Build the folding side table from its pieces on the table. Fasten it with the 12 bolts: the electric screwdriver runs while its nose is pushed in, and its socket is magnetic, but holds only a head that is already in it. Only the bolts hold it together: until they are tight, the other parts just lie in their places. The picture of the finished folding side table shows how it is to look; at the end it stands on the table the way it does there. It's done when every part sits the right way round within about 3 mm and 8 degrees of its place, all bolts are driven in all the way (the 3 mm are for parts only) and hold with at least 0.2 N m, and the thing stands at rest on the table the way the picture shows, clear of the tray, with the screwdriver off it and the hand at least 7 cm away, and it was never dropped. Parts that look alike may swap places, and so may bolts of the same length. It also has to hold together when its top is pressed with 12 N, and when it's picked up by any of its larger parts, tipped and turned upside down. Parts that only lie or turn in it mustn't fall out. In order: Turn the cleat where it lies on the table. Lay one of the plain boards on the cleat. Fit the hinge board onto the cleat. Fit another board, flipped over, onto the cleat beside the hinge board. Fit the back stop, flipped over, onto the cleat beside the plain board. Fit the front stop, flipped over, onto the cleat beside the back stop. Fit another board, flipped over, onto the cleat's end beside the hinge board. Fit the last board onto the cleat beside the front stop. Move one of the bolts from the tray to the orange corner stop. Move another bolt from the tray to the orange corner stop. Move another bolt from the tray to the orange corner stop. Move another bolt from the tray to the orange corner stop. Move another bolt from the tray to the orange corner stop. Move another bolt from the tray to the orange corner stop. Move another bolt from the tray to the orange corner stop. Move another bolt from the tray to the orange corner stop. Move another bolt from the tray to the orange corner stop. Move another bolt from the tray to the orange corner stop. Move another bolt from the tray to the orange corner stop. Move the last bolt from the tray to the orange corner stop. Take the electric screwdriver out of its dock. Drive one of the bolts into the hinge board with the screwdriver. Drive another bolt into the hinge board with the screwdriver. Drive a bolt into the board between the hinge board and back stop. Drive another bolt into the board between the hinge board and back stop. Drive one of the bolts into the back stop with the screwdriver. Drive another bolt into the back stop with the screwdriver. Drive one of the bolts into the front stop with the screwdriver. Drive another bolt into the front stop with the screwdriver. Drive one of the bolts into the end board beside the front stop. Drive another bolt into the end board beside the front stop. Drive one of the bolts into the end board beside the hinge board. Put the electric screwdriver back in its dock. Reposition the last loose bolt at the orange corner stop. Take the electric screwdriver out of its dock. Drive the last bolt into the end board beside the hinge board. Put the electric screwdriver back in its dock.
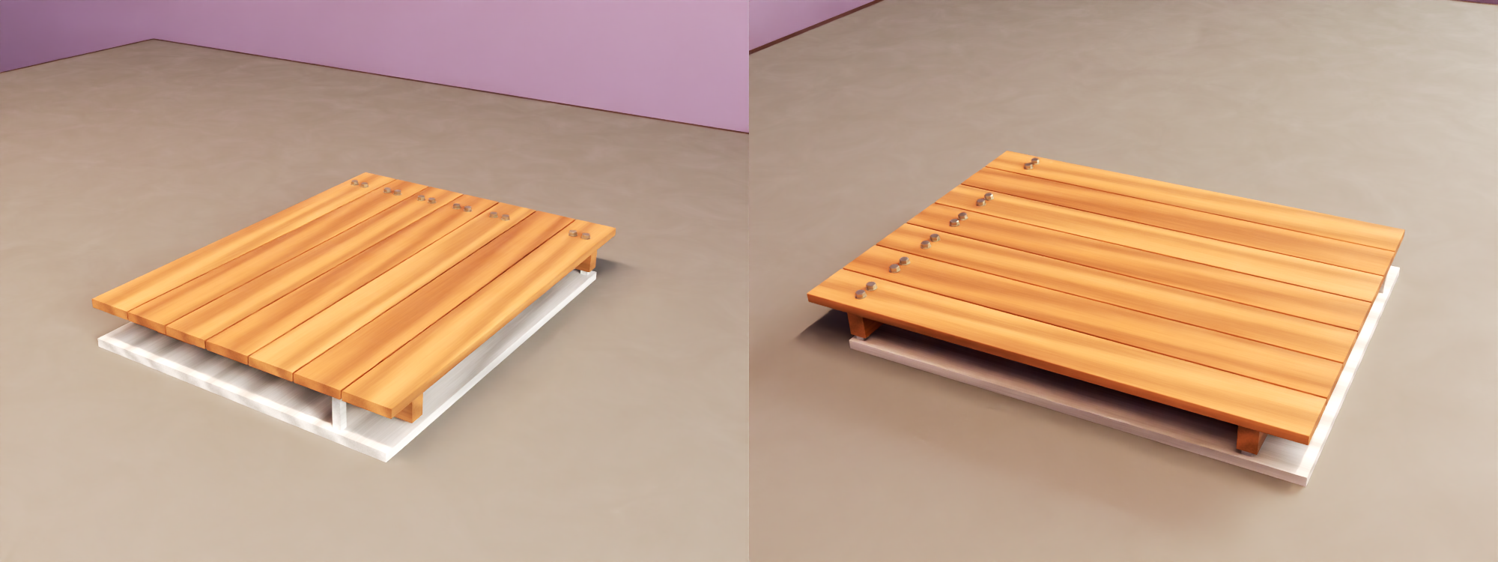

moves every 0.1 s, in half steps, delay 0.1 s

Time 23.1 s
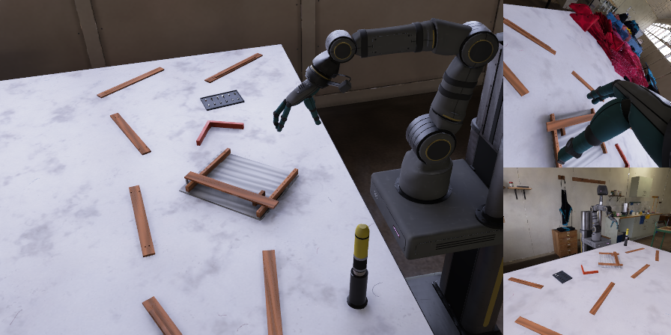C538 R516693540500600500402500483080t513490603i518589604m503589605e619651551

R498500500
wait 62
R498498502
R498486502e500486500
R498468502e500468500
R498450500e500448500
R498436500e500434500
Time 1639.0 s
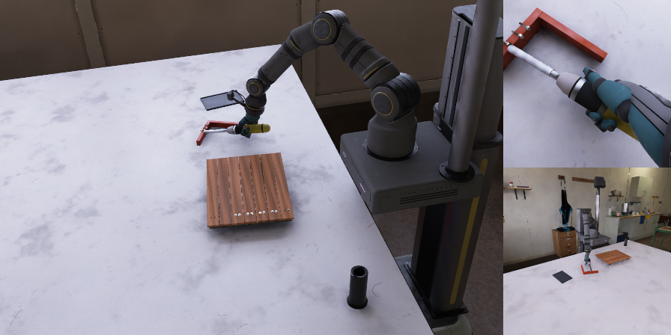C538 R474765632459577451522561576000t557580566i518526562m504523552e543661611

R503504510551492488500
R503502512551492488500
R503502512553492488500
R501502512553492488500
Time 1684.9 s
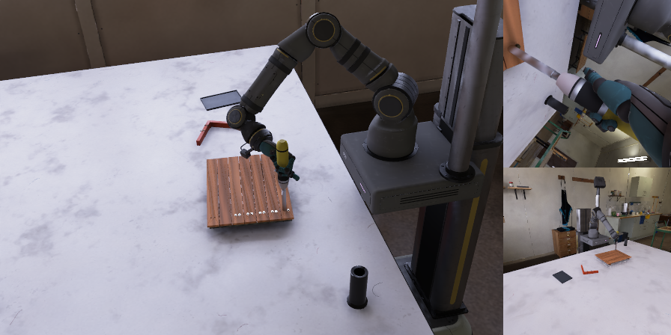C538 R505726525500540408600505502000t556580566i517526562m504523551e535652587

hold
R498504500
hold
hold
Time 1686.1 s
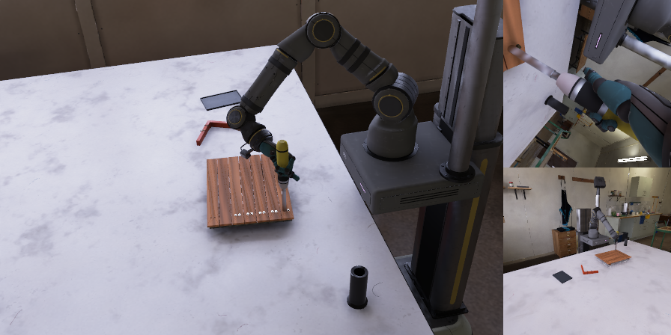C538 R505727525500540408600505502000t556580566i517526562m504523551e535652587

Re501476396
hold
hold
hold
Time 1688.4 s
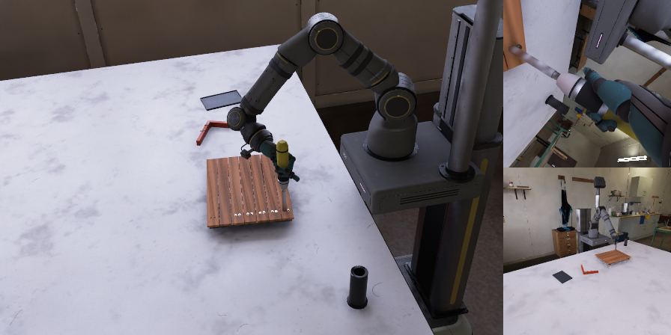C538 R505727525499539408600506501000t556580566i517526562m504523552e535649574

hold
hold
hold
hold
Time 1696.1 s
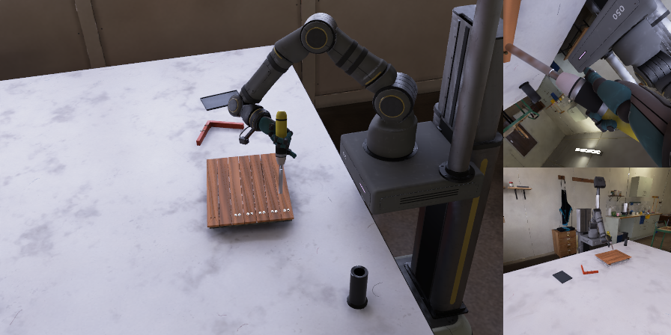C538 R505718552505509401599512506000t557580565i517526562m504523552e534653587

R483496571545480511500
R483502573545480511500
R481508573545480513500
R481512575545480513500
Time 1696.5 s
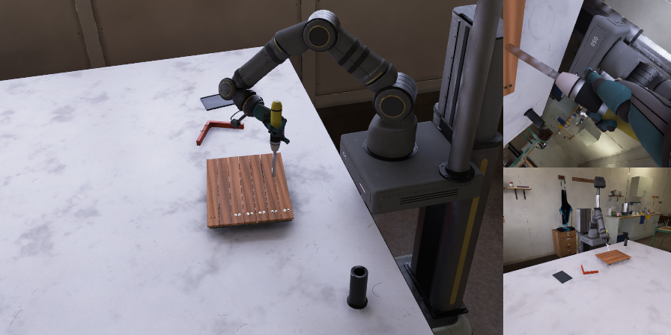C538 R503718563514532406597515519000t557580565i517526562m504523552e534652586

R479516576545478515500
R479518578545476515500
R481522577545476517500e498502496
R481526579545474519500
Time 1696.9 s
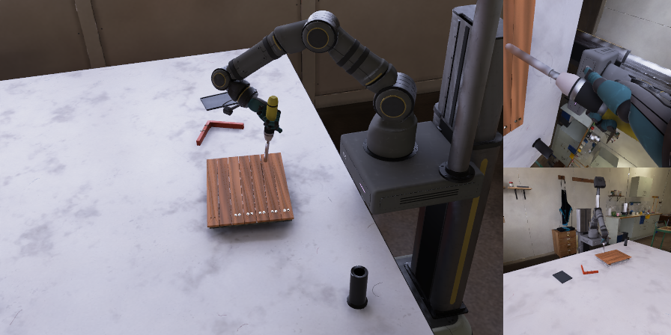C538 R500722575521554418593516534000t557580565i517526562m504523552e533653585

R482532583548474521500
R480534588548470523500
R478538590548468523500
R478540594548466525500
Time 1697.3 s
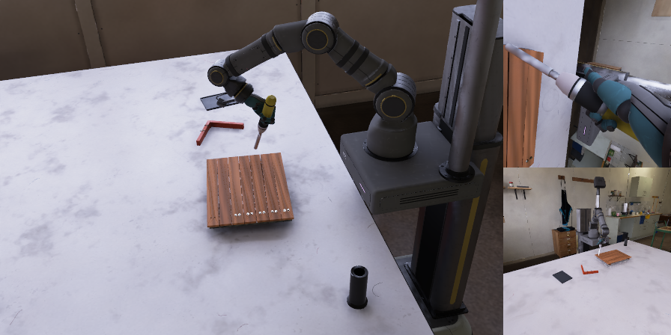C538 R497727588524574437585515550000t557580565i517526562m504523552e533653584

R481544598548464527500
R481546602548460527500
R481548604548458529500
R481548606546454529500
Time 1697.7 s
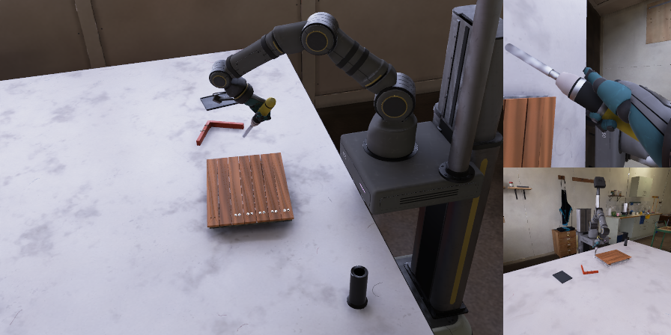C538 R494735604523589461572511568000t557580565i517526562m504523552e533652582

R481548608544452529500
R480546612542450529500
R478544614540446527500e504494500
R476542616538444527500
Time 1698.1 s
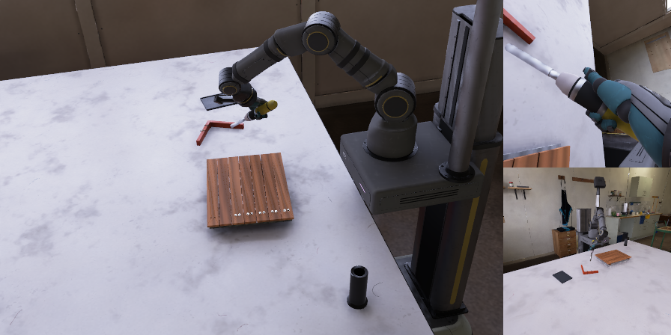C538 R491743622516598487552503585000t557580565i517526562m504523552e534651581

R476542614534444526500
R474546596527452520500
R475552576519462517500
R477554548513476509500
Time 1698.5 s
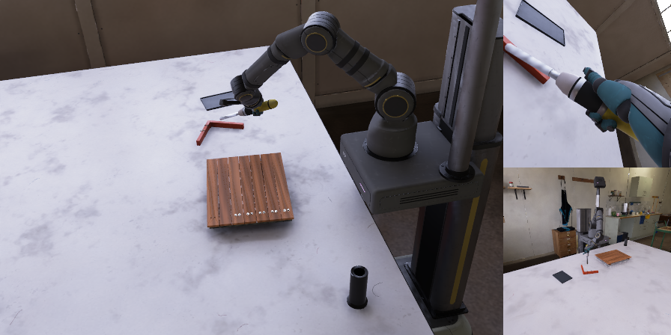C538 R487750639504600507528492596000t557580565i517526562m504523552e532654582

R482550527
R487538513504494504500
R490526507
R494514502
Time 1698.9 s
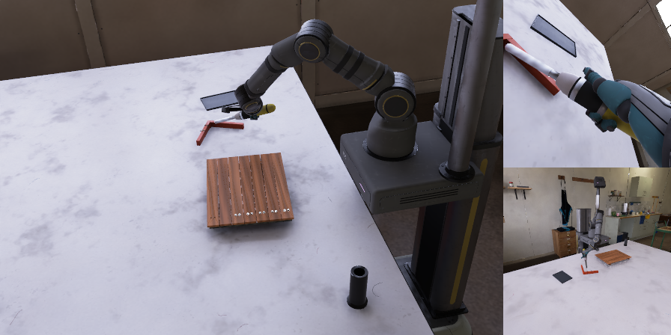C538 R485757644501599511521489597000t557580565i517526562m504523552e529658582

hold
hold
hold
hold
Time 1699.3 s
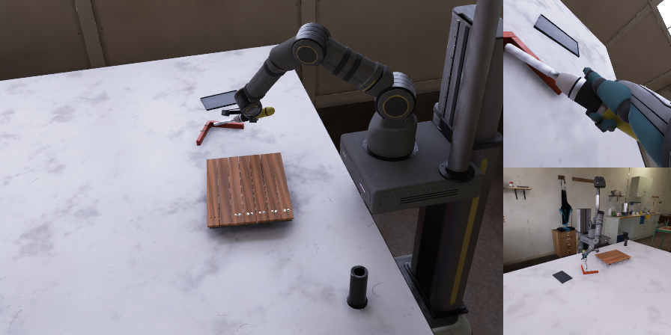C538 R484759644500599512520489597000t557580565i517526562m504523552e528659582

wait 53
R498498500
R496498500
R492498503
R488498503
R486498505
R488498505
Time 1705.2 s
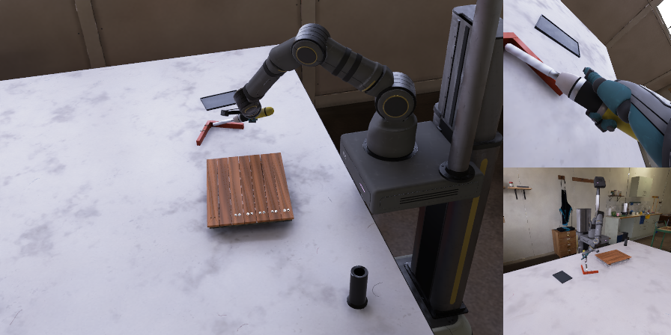C538 R482759645500599512520489597000t557580565i517526562m504523552e527660583

R492498505
hold
hold
hold
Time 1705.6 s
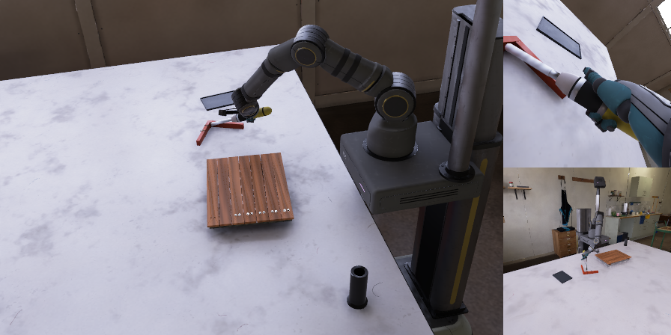C538 R481759645500599512520489597000t557580565i517526562m504523552e527661583

hold
hold
hold
hold
R500498500498500500500
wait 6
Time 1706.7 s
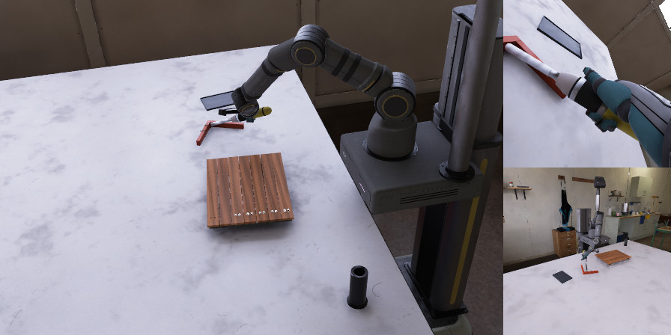C538 R481759645500599511520489597000t557580565i517526562m504523552e527661583

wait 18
R496496498
R492496497502500500500
R490496497
R488500497
R490502501
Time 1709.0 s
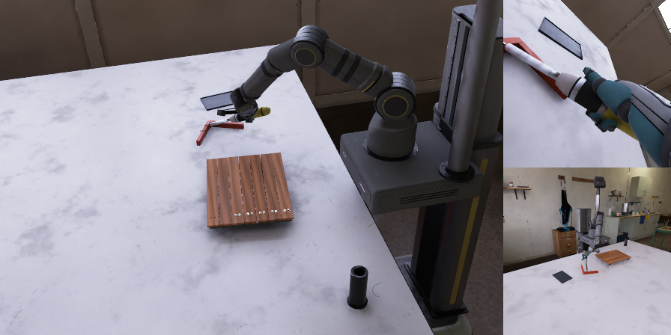C538 R480759645500599512520489597000t557580565i517526562m504523552e527662583

R492502501
R494502502
hold
R496500500
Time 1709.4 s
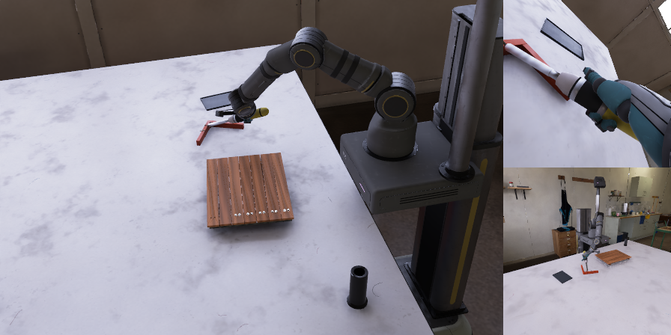C538 R479759645500599512520489597000t557580565i517526562m504523552e526663583

R496498500
R496498500
R496498500
R496498500
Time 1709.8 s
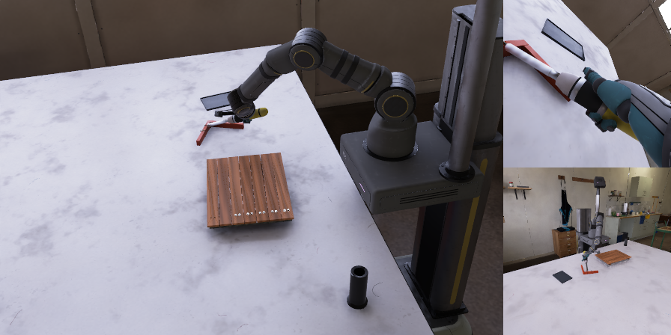C538 R478760645500599512520489597000t557580565i517526562m504523552e526663584

R494498500
R500498500
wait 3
R500496500
hold
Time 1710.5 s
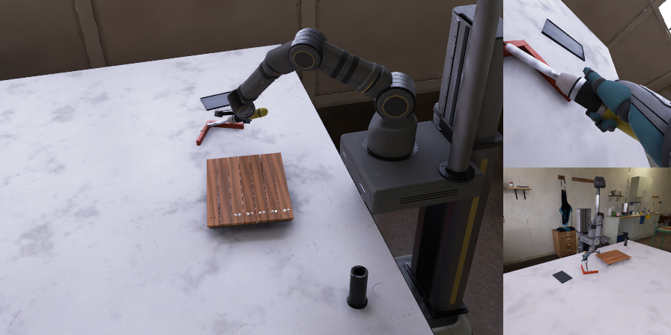C538 R478760645500599512520489597000t557580565i517526562m504523552e526663584

hold
hold
hold
hold
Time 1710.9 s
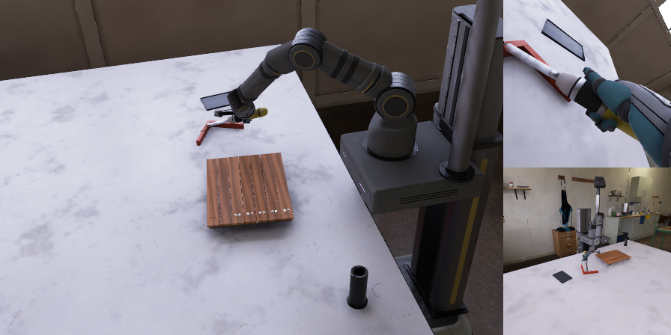C538 R478760645500599512520489597000t557580565i517526562m504523552e526663584

hold
hold
hold
hold
hold
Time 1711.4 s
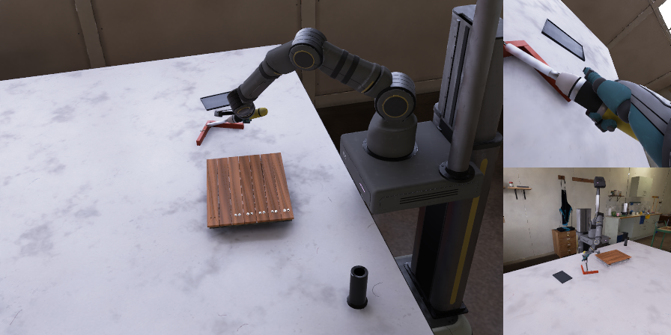C538 R478760645500599512520489597000t557580565i517526562m504523552e526663584

hold
hold
hold
hold
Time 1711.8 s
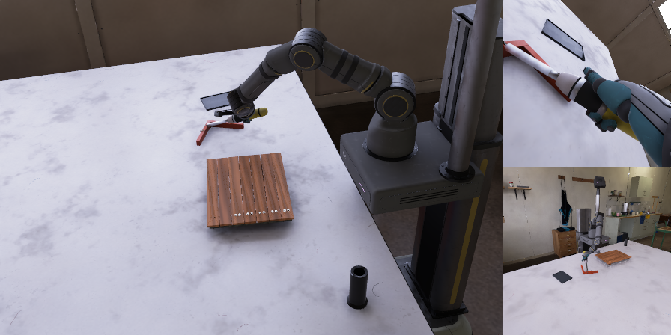C538 R478760645500599512520489597000t557580565i517526562m504523552e526663584

hold
hold
hold
hold
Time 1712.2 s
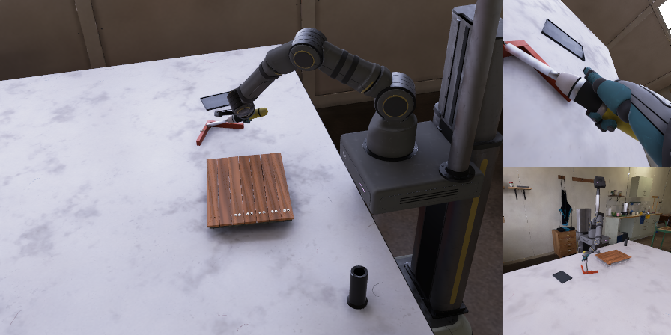C538 R478760645500599512520489597000t557580565i517526562m504523552e526663584

hold
hold
hold
hold
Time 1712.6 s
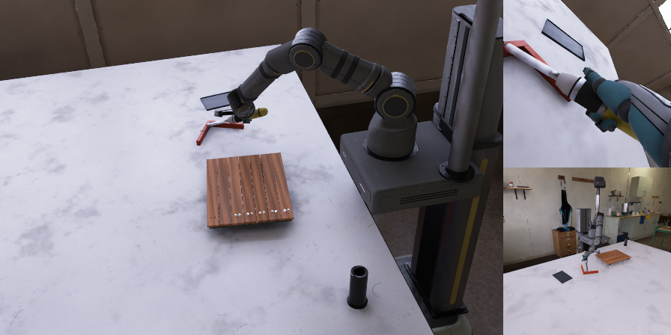C538 R478760645500599512520489597000t557580565i517526562m504523552e526663584

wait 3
R500500498
hold
R500502498
R500502500
R500504504
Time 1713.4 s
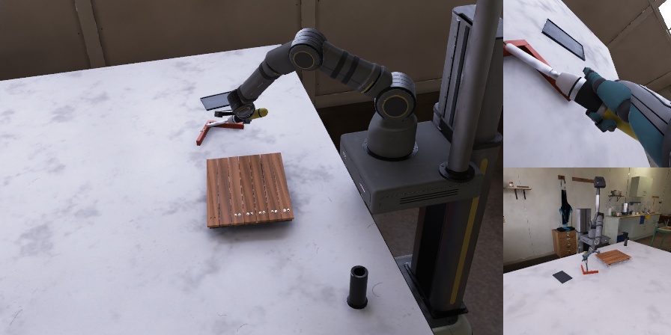C538 R478760645500599512520489597000t557580565i517526562m504523552e525664584

R500502502
R500502500
hold
R500502498500502502500
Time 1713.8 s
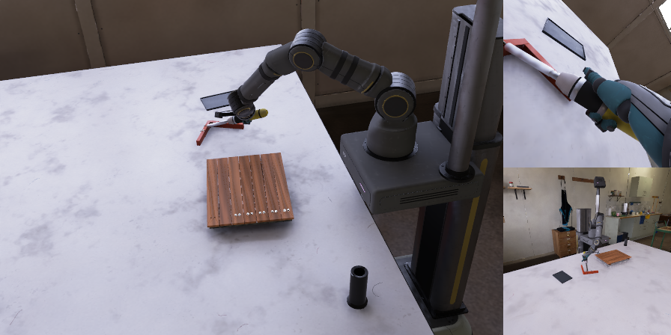C538 R478761645500599512520489597000t557580565i517526562m504523552e525664584

R502512500505502512500
R502526500507500522500
R502538500510500531500
R500540498508500534500
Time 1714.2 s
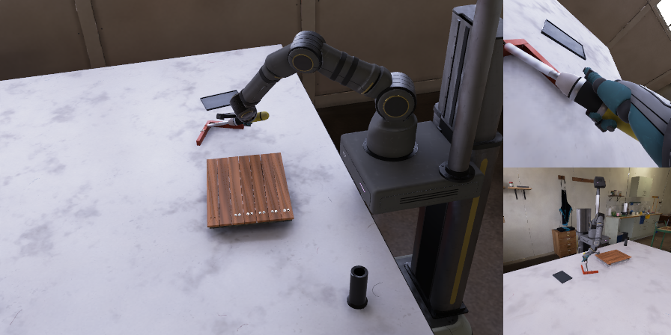C538 R478763645494599514521487597000t557580565i517526562m504523552e525665582

R498532494494504530500
R495520490476506524500
R495506490461508519500
R495498490455506515500
